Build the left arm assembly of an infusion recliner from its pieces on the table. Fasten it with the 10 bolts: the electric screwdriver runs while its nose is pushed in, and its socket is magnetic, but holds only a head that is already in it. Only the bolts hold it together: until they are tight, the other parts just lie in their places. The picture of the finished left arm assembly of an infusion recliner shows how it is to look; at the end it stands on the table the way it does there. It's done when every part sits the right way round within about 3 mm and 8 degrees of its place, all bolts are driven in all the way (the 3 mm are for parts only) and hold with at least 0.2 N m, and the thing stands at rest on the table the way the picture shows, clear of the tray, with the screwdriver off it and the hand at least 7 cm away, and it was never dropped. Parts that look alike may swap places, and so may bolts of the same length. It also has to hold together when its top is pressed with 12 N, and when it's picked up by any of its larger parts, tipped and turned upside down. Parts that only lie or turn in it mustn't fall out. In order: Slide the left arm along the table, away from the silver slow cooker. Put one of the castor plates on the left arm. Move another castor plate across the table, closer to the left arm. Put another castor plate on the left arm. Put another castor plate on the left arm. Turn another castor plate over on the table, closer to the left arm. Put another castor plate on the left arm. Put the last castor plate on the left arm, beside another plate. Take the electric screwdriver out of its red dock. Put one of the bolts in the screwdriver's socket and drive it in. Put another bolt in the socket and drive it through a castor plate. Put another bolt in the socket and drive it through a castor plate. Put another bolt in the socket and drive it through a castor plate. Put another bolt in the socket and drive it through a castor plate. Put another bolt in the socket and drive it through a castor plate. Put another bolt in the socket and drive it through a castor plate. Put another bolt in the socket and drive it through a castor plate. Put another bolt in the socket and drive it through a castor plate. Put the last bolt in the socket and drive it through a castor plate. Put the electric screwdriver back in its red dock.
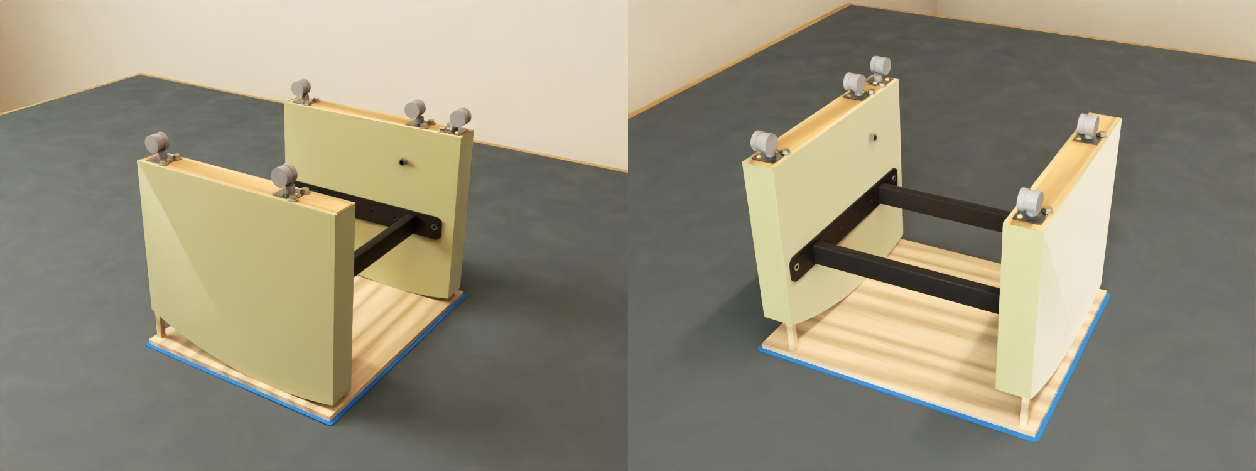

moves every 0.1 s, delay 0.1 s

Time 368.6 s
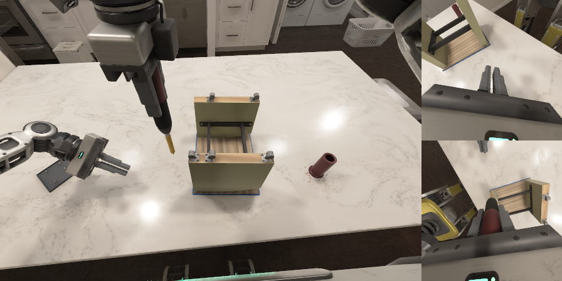C554 R480553303500600500507500600030e551510306 L440619306583553484453551428006e380562250 E496553

R524491503e524485494 L472507507524517510500
R521504503 L472507506523519510500
R516514503 L471507506522520510500
R511520502 L470506507521521510500
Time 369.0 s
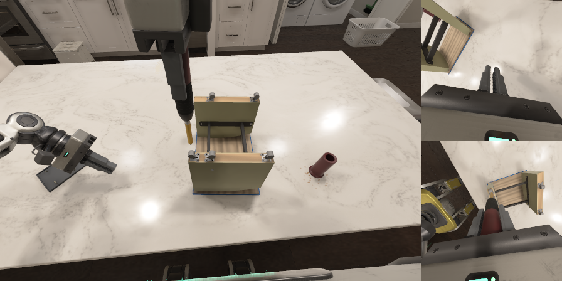C554 R490548305500600500507500600030e561506304 L427622309570570486430563466006e379559250 E496553

R506519500 L471506506520522510500
R502514500 L471507506519523510500
R500508500 L471507507517524511500
R499503500 L471506507516525511500
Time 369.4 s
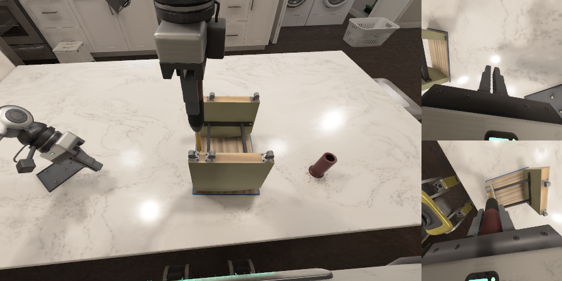C554 R493556305500600500507500600030e565510305 L414625312554584490417555512006e378557249 E496553

R500501500 L471506506515525511500e498493502
L470506506514525512500
L470505507512526512500
L471506507510527512500
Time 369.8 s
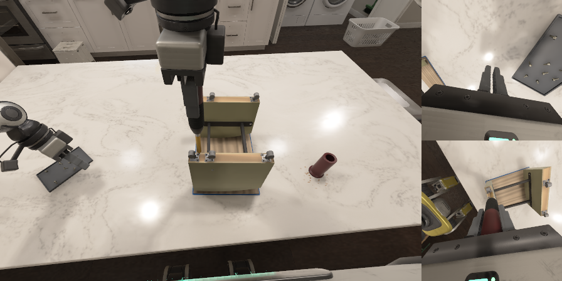C554 R493557305500600500507500600030e565511306 L401628315535594493422533554006e377555250 E496553

L471506506509528512500
L471505506508528512500
L471505506507526512500
L475507506505523511500
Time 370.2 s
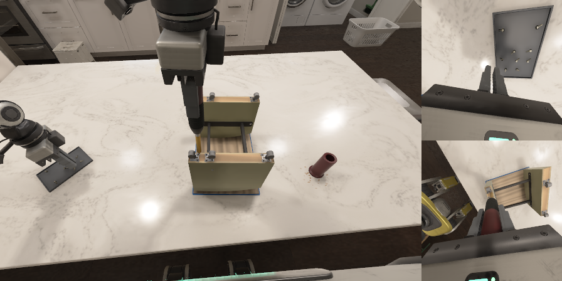C554 R493557305500600500507500600030e565511306 L388630318515599497448510585006e378554251 E496553

L482509505503517509500
L489510503502511506500
L495509501
L498507500500501501500
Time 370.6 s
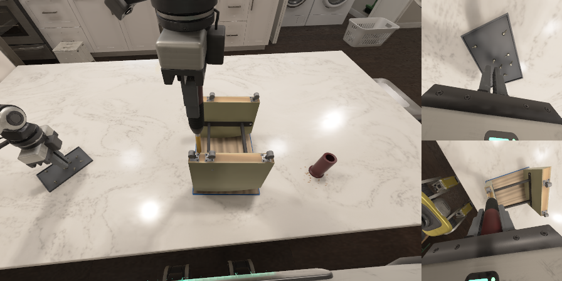C554 R493557305500600500507500600030e565511306 L379634320501600500472500596006e378555252 E496553

hold
L500501500500500500500
hold
hold
hold
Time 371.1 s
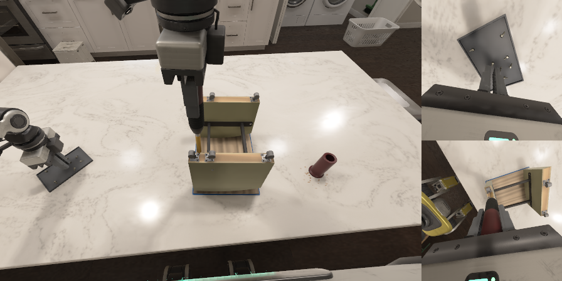C554 R493557305500600500507500600030e565511306 L379636320500600500474500596006e379556252 E496553

hold
hold
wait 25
R499500500 L501502500
R498501500 L501504500
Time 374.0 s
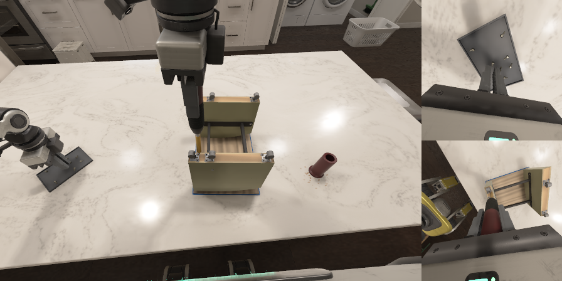C554 R493557305500600500507500600030e565511306 L379636320500600500473500596006e379556252 E496553

R498502499 L501505500
R499502499 L500505500
R499502500 L500505500
R500502500 L500504500
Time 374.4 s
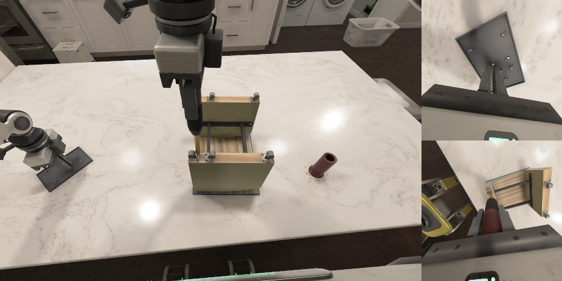C554 R492558305500600500507500600030e564511306 L379638320500600500473500596006e379557253 E496553

R500503500 L500503500
R500502500 L500502500
R500501500 L501502500
R500502500 L501502500
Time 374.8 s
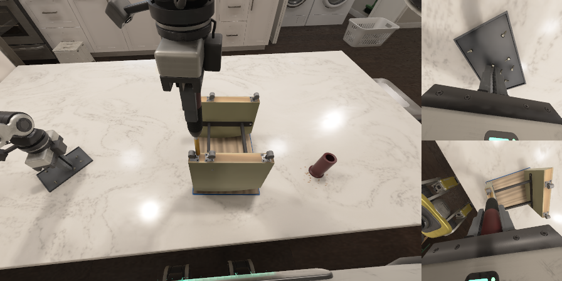C554 R492559305500600500507500600030e564512306 L379639320500600500473500596006e380558253 E496553

hold
L499501500
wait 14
R500503500
R500504500
R500504500
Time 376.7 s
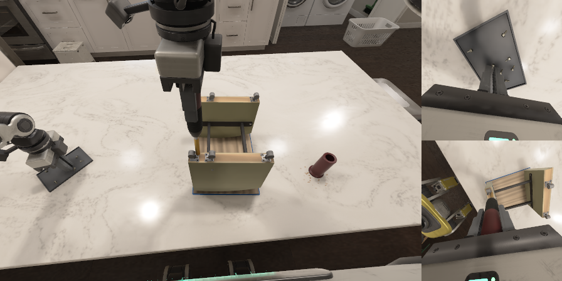C554 R492560305500600500507500600030e564512306 L379640320500600500473500596006e380558253 E496553

R500504500 L499501499
R500504500
R500504500 L499501500
R500505500 L499501500
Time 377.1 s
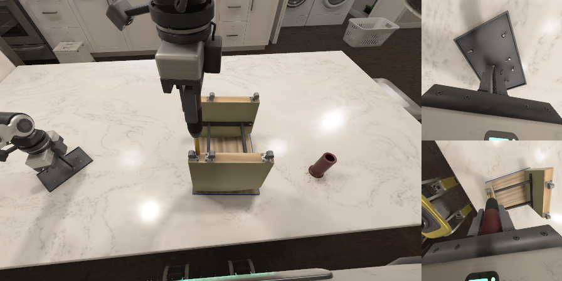C554 R492560305500600500507500600030e564512306 L379640320500600500473500596006e380558253 E496553

hold
hold
R500504500
R500505500
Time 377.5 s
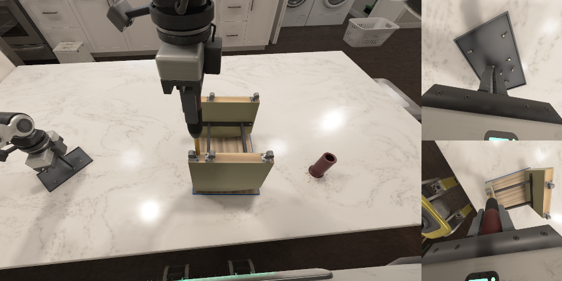C554 R492560305500600500507500600030e564512306 L379640320500600500473500596006e380558253 E496553

hold
hold
R500505500
hold
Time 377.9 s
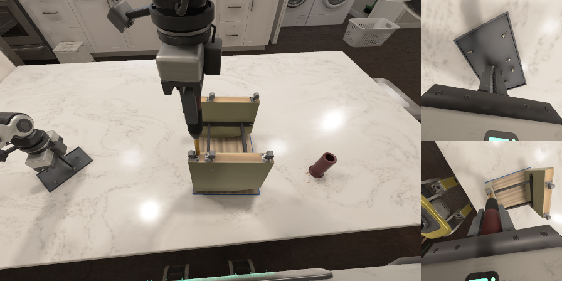C554 R492561305500600500507500600030e564512306 L379640320500600500473500596006e380558253 E496553

R500505500
hold
R500505500
hold
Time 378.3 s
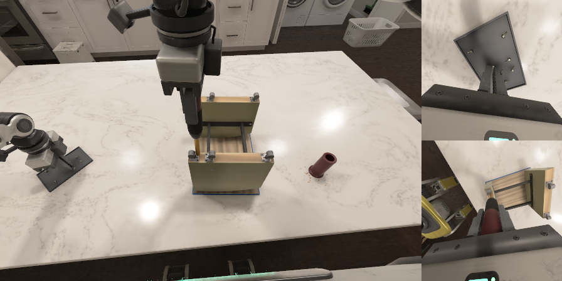C554 R492561305500600500507500600030e564512306 L379640320500600500473500596006e380558253 E496553

R500505500
hold
R500505500
hold
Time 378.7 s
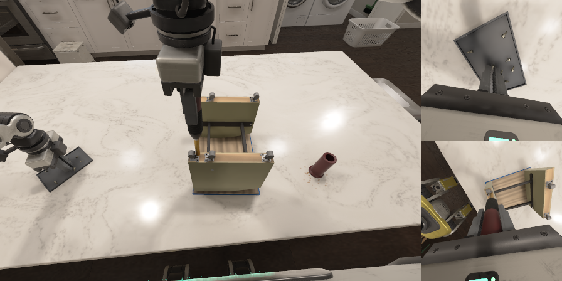C554 R492561305500600500507500600030e564513306 L379640320500600500473500596006e380558253 E496553

R500505500
hold
hold
hold
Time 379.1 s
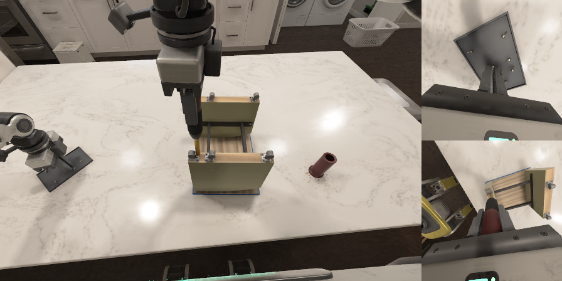C554 R492561305500600500507500600030e564513306 L379640320500600500473500596006e380558253 E496553

hold
hold
hold
hold
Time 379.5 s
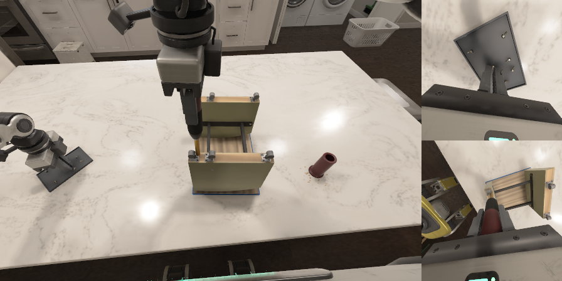C554 R492561305500600500507500600030e564513306 L379640320500600500473500596006e380558253 E496553

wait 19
R500502500 L500501500500500500493
R500497500
R500490500
R500481500
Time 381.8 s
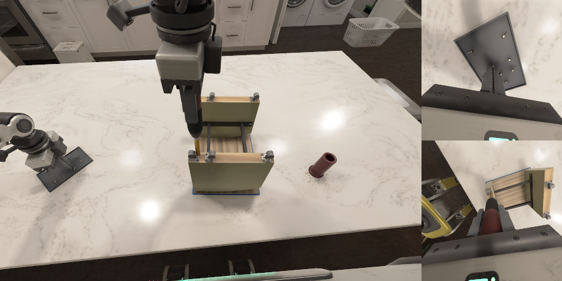C554 R492560305500600500507500600030e564512306 L379640320500600500473500596001e379558253 E496553

R500475500
R499480499
R500487500
R500494500
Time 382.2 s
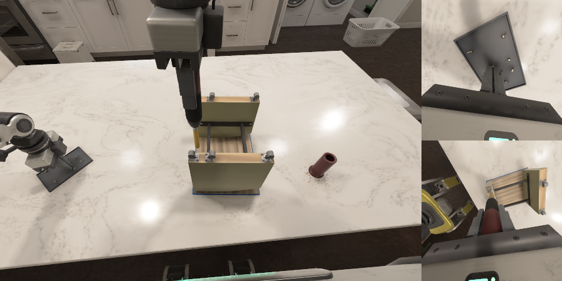C554 R492551305500600500507500600030e564508305 L379640320500600500473500596001e380558253 E496553

hold
hold
hold
hold
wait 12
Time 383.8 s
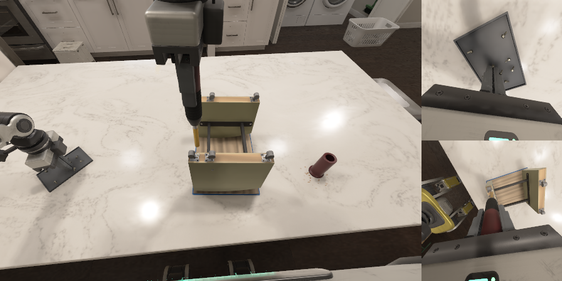C554 R492551305500600500507500600030e564508305 L379640320500600500473500596001e380558253 E496553

hold
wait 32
R499498500 L500500500
R496495499 L500497500
R491492499 L501493500500499499500
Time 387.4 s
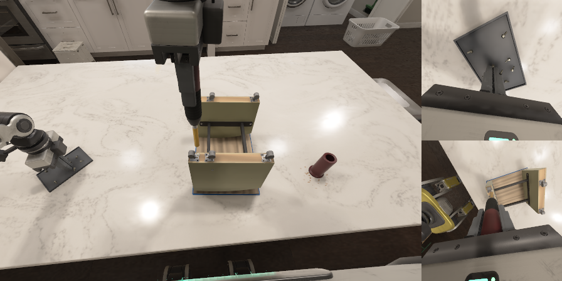C554 R492550305500600500507500600030e563508305 L379640320500600500473500596001e380558253 E496553

R484492498 L505488499499495497500
R479496497 L511487497498490495500
R476508497 L518489496497483492500
R475520497 L525492494495477489500
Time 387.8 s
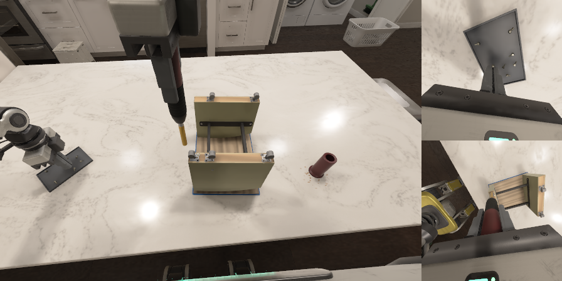C554 R484548304500600500507500600030e557506305 L382635319506600499463503593001e379556252 E496553

R474530497 L529495493493473487500e499499499
R475535497 L531496493492472486500
R475537496 L531496493490472486500
R476536496 L531496492488472486500
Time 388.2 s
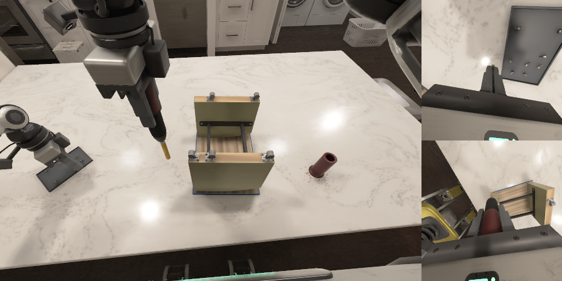C554 R473562303500600500507500600030e546511306 L395632316527596494431523569001e378556251 E496553

R480531497 L531496493486472487500
R484525498 L532496493485473488500
R490516499 L532495493484475488500
R494509499 L531495493482475488500
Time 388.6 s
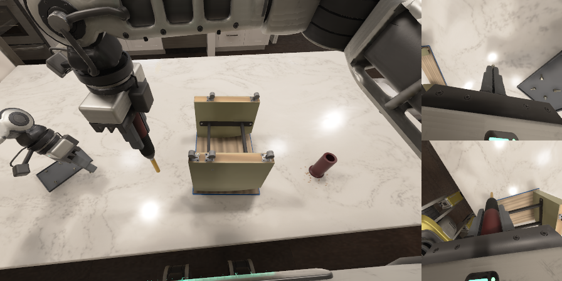C554 R465576301500600500507500600030e537518306 L409630313548587490417549528001e379558250 E496553

L530494493480476488500
R500501499 L531494493479477488500
R500500500 L531494493478478489500
L530495493477479489500e503505502
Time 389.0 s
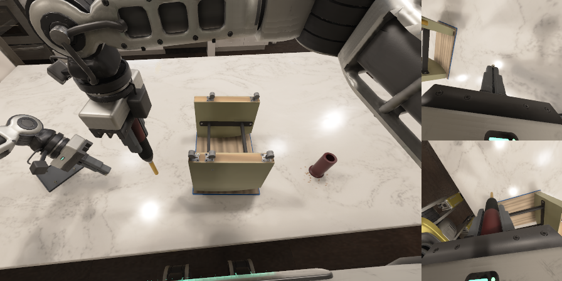C554 R464577301500600500507500600030e536520306 L423628310567573486426565481001e380561250 E496553

L529494494476481489500
L529494494475482489500
L530494493473483490500
L529493493472485490500
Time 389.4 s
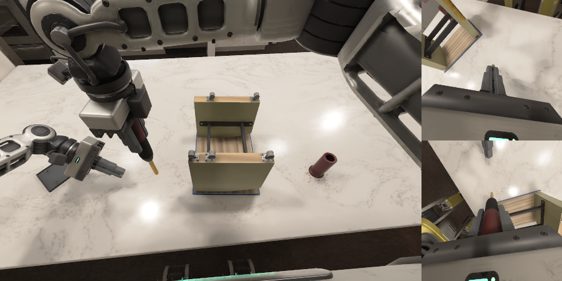C554 R464578301500600500507500600030e536520306 L436625307582554484449559438001e382564251 E496553

L529493493472487490500
L529494493471488490500
L529494493471489491500
L528494494472491492500
